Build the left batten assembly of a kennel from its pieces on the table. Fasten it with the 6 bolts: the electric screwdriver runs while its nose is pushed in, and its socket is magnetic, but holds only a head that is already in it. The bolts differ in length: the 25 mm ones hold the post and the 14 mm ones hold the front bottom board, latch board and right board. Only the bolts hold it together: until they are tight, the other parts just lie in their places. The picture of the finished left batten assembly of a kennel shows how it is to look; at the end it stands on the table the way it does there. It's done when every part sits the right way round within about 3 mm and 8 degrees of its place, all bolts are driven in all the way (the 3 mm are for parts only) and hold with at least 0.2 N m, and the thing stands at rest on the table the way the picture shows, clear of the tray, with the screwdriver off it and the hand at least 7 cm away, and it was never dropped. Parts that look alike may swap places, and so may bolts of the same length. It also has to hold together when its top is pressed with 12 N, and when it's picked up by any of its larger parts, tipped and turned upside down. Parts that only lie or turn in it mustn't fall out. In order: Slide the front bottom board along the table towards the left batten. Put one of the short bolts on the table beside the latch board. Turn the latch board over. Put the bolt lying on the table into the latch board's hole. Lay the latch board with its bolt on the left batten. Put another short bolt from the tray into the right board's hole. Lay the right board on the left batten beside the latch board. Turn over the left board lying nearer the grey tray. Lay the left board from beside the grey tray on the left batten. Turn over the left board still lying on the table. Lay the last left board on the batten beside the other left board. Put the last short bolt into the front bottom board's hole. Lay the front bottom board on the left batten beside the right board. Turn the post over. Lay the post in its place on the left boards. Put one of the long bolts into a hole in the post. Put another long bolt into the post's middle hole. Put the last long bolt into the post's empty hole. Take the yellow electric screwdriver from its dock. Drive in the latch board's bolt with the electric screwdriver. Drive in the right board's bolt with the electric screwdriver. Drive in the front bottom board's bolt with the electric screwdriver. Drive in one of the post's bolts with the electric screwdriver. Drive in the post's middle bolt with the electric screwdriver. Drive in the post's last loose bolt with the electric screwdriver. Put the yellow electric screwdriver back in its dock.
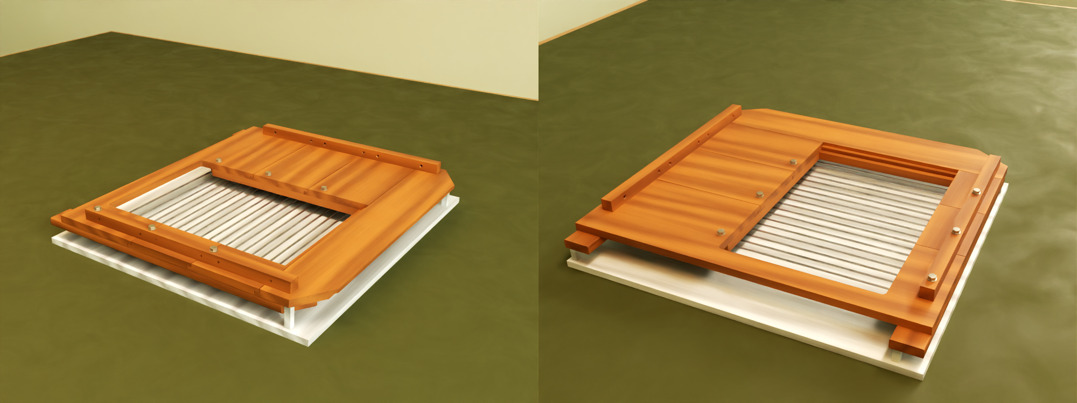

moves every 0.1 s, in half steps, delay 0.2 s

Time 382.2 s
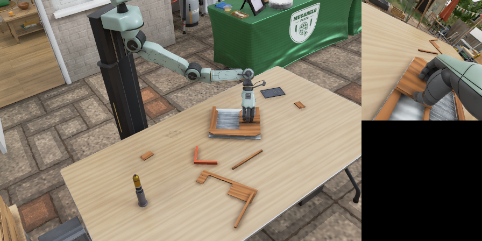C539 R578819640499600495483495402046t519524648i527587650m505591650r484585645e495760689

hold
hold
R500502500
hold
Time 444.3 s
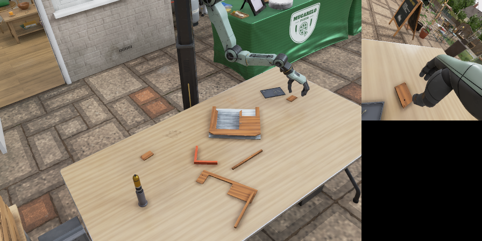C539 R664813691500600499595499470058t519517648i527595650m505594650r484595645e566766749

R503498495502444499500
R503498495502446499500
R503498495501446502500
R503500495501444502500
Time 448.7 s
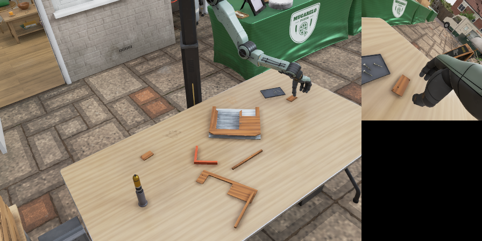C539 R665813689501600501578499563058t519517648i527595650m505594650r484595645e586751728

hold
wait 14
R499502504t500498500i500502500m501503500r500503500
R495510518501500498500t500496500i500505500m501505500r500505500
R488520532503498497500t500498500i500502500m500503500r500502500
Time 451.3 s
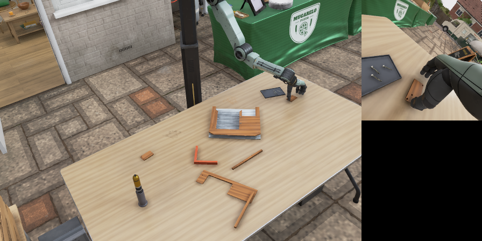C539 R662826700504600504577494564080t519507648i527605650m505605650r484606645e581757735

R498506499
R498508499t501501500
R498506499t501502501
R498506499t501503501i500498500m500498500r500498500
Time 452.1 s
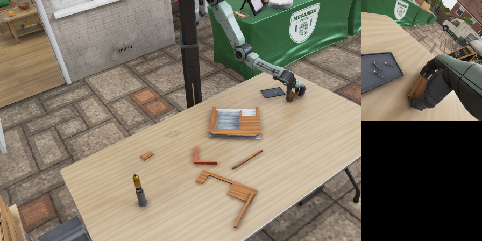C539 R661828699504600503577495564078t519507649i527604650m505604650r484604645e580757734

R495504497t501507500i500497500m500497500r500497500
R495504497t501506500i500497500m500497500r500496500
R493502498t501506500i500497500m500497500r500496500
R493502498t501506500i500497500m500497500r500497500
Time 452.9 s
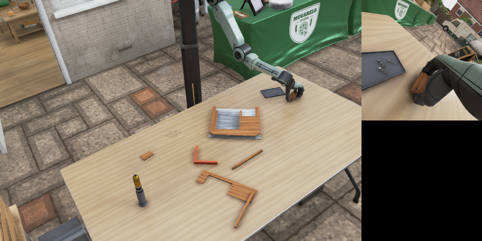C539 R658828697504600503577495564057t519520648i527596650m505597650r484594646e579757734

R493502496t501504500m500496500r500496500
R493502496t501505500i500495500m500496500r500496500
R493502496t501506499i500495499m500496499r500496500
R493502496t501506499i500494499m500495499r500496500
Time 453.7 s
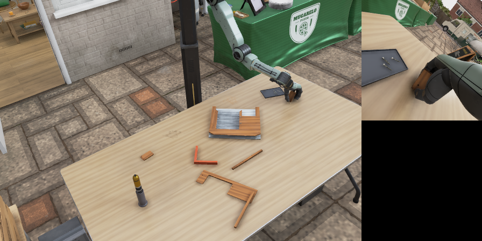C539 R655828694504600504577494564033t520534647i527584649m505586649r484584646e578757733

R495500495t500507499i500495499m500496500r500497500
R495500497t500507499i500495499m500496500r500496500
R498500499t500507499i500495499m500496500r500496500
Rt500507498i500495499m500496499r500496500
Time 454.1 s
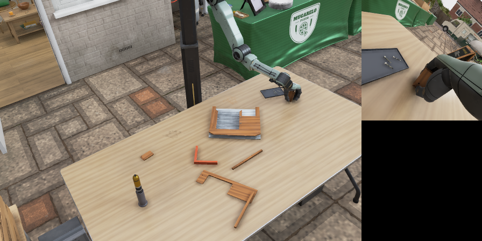C539 R654829693504600504577494564020t521541646i527578649m506582649r484581646e577757732

Rt500506498i500495499m500496499r500497500
Rt500506498i500495499m500496499r500497500
Rt501506499m500496500
Rt501507498i500495499r500498500
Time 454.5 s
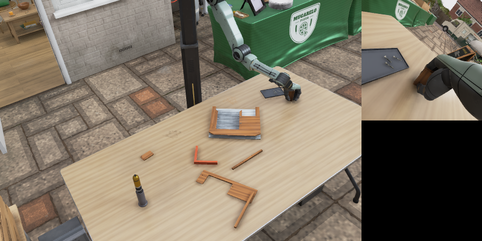C539 R654829693504600504577494564006t520549644i527572647m506577648r484576646e577757732

Rt501508498i500494499m500496500r500498500
Rt501509497i499493498m500495499r500497500
Ri499492498
Rt501510497m500495499r500498500
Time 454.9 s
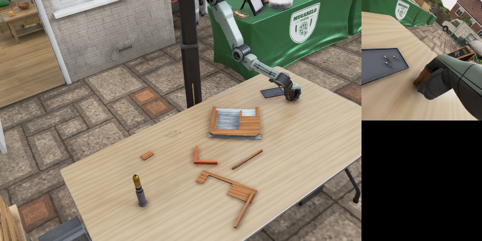C539 R654828693504600504577494564003t521550645i527571648m505574649r484573646e577757732

Ri500492498
Rt501511496r500498500
Rt501512495i500491497m500494498r500498500
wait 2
Rt501512496i500490497
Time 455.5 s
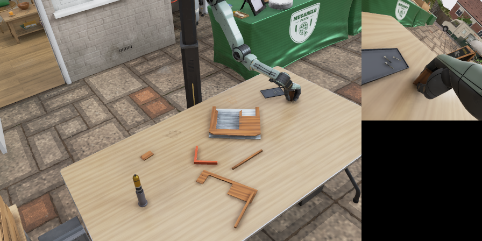C539 R654828693504600504577494564002t520550645i527570649m505573649r484570646e577757732

Rr500499500
hold
Rt501513495m501494498
Rr500499500
Rt501514495
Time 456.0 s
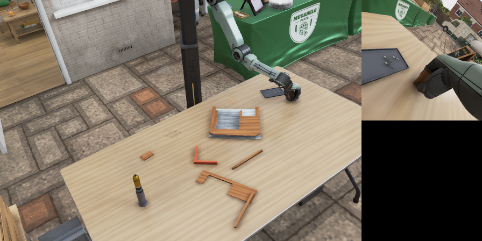C539 R654828693504600504577494564002t520550646i527570649m505573649r484568646e577757732

hold
Ri499490497
hold
Rm500493497
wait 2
R500504500502500499500
R502500501505500495500
R505496503507500490500
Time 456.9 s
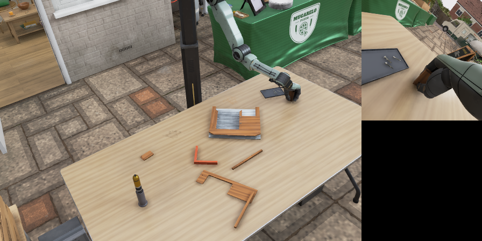C539 R654828693505600504577494564002t520550646i527570649m506573650r484567645e577757732

R514492513514500482500t502515494i500489496r500499500
R527490522516500477500
R535496528518502476500m500494498
R539500529519502478500t501515494
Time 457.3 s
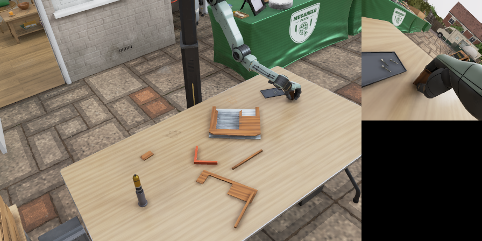C539 R656827695512599510576484563002t521550646i527570649m506572649r484567646e577757731

R532504524514500484500
R521506515507500490500
R509506510
R503504503498500501500t501513495i500490497m500495498
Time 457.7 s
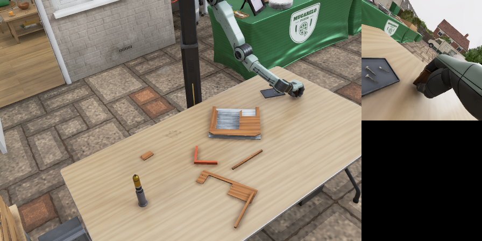C539 R664827701528593523572464559001t521550646i527570649m505571649r484566645e579755728

R500502500493500506500t500506498i500496499m500498499
R498500501491500511500t500499500i500501500m500501500
R498498499490500515500r500501500
R498498499488500516500t500501500i500499500m500499500r500501500
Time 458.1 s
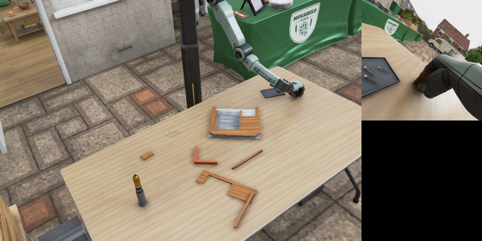C539 R665828702526594521573467560003t521549647i527571650m505572649r484566645e580755729

R499500498486500516500t500501500i500499500m500499500
R498502499486500518500t500500499i500500499m500501500r500501500
R495500497486500516500t500497499i500504499m500505499r500504500
R496500499489500513500t500496500i500501500m500502500r500502500
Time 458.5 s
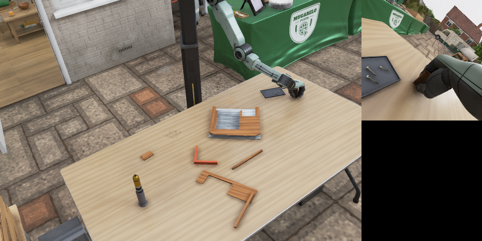C539 R664828701514598512576482562005t521548647i527572650m505572650r484567645e580756733

R495500497493500510500t500494501i500504500m500503500r500505500
R495500495494500508500t499493502i500503501r500507500
R495500495t499490501i500507500m500506500r500510500
R495500495499500502500t499494501i500502500m500502500r500504500
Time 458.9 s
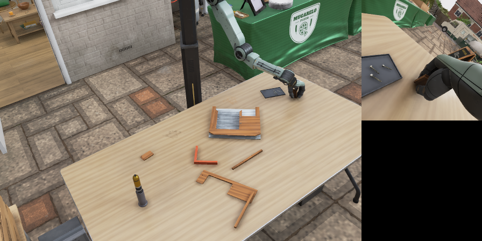C539 R663828701505600505577493563012t521544647i527574649m505575649r484571645e581757735

R494500493499500502500t500493500i500504500m500504500r500504500
R494500493t500496501
R493500496498500501500t500494501i500506501m500505501r500506500
R493500496t500497500i500502500m500502500r500502500
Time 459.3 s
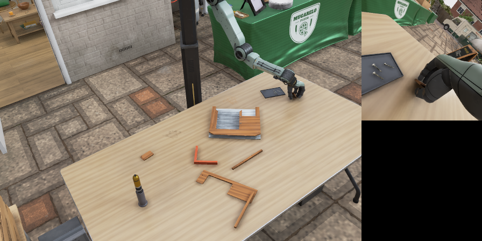C539 R661828699502600503577496563027t520534648i527580650m505580649r484579645e581757735

R495500495t500495500i500504500m500504500r500505500
R495500495t500499500i500501500m500501500r500501500
R495500497t500496500i500504500m500504500r500504500
R495500497t500499500i500502500m500502500r500501500
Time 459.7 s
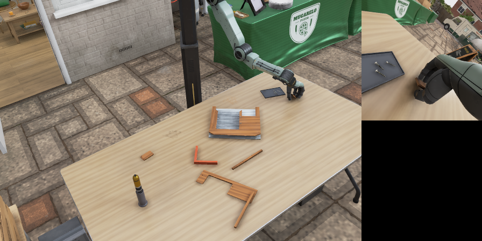C539 R660828698502600502577497563037t519528649i527585650m505585650r484585646e580757735

R495496495t500495500i500505500m500505500r500504500
R495492495t500498500i500501500m500501500r500501500
R499480496t500495500i500504500m500504500r500504500
R502466493t500493500i500506500m500506500r500507500
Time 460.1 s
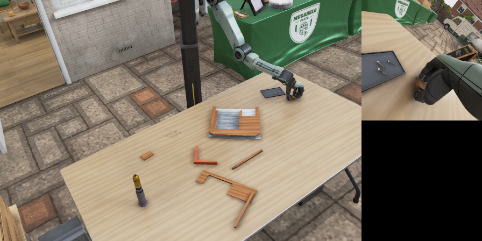C539 R659828697502600502577497563044t519525649i527589650m505589650r484588646e579758735

R516450483t500491500i500510500m500509500r500510500
R532442472499500502500t500490500i500511500m500510500r500511500
R535452469t500489500i500511500m500511500r500511500
R530468475t500490500i500509500m500509500r500509500
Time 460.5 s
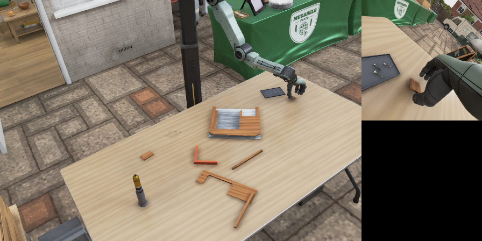C539 R661819694502600501577497563061t519517649i527597650m505597650r484597646e580757733

R517484485501500502500i500504500m500505500
R505492495
hold
hold
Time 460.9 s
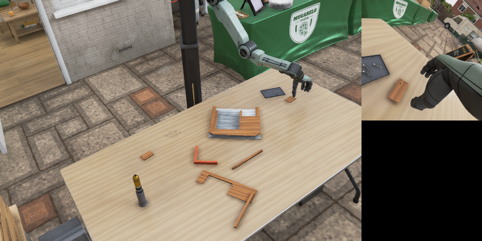C539 R666813690500600501577499563081t519506649i527607650m505607650r484607646e587750728

hold
hold
hold
hold
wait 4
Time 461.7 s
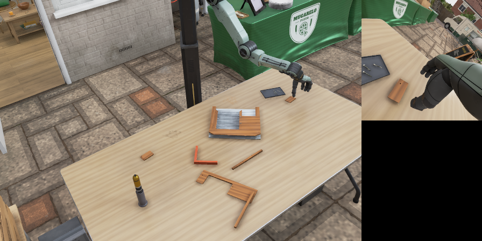C539 R666813690501600501577499563082t519506649i527607650m505607650r484607646e586750728

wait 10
R498500501500506500500
R499500502500512500500
R495500504500522500500
R493498506500534500500
R492498508500544500500
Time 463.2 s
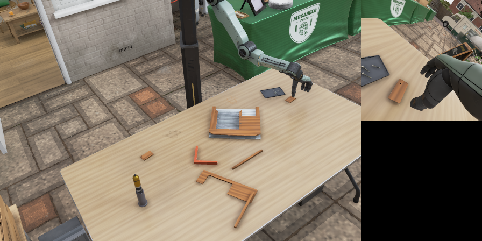C539 R666813690501600501580499560082t519506649i527607650m505607650r484607646e585752729

R492498508500550500500
R490498507500552500500
R488498508500554500500
R488498510500554500500
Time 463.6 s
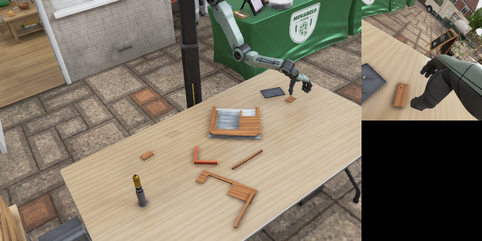C539 R664812691501600501595499531082t519506649i527607650m505607650r484607646e577760738

R490498509502552499500t501502500i500499500m500499500r500499500
R490498509502552499500t501503500
R490500509501554502500t501508500i500497500m500498500r500495500
R490500509501554502500t501516500i500492500m500495500
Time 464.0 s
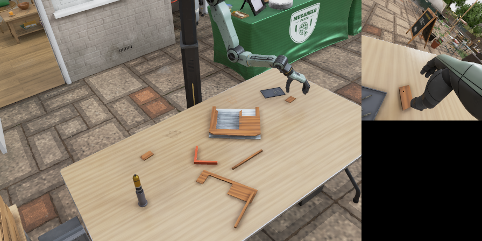C539 R662812693502600502600499490081t519506649i527607650m505607650r484607646e569767748

R490500509500552500500t501519499i500489500m500493499r500495500
R490502507500552500500t501522497i500486499m500490499r500495500
R490502507500554500500t501520496i500486498m500489499r500494500
R490500509500554500500t499489501i500501500m500497501r500495500
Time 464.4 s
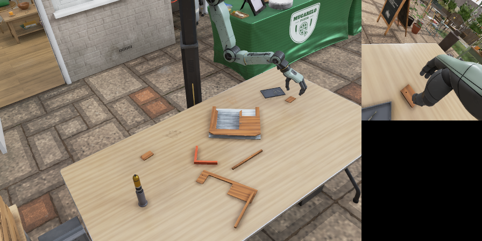C539 R660811694502600503589500455065t520518649i527601650m505603650r484603646e564770757

R491500511500552500500t498484503i500504501m500499501r500496500
R490500509502554499500t498484502i500506501m500502501r500499500
R490502509502554499500
R490502509501554502500t500498500
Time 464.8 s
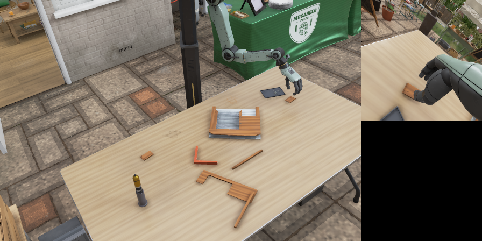C539 R657811696504600502560499420051t520523648i527593650m505594650r484596646e562771762

R490502509501554502500
R491500507500552500500
R490502509502552499500
R490502509502554499500
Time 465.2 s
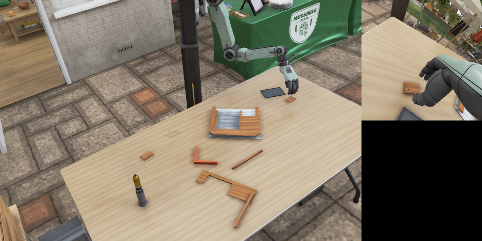C539 R655811697505600501527500404057t519518649i527594650m505595650r484595646e565771763

R490504509501554502500
R490502509501554502500
R490502509502554501500
R491504511502552499500
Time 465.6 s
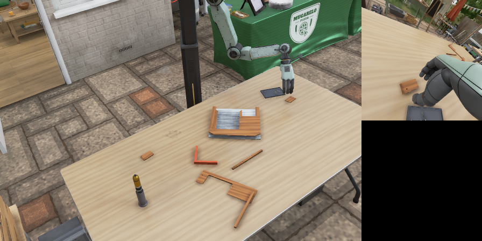C539 R653812699506600498481500402057t519518649i527594650m505595650r484595646e572769763

R490504509502552499500
R491504507502548501500
R493502506502540501500
R495502505501528502500
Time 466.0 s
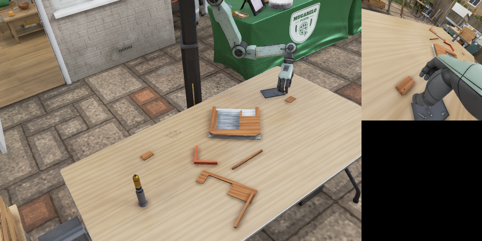C539 R650813701507600496443501418058t519518649i527594650m505595650r484595646e580765761

R497500503501518502500
R499500502502510499500
hold
hold
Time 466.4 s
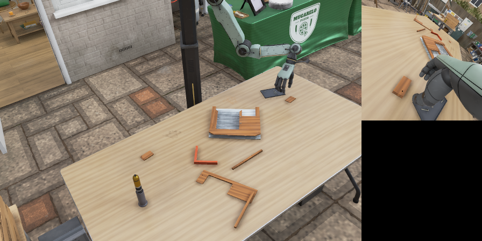C539 R649813702505600495425500433058t519518649i527594650m505595650r484595646e586762759

hold
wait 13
R499500498
R507506490501500504500
R517516479502500506500
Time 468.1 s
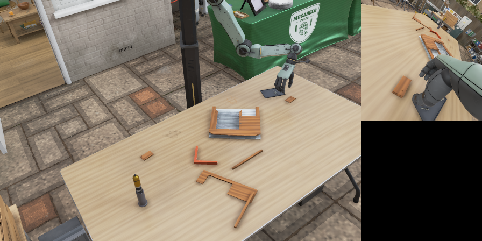C539 R649813702505600496424501435058t519518649i527594650m505595650r484595646e586762758

R524528468504500505500
R529536463504500507500
R526536468504500505500
R516534481503500503500
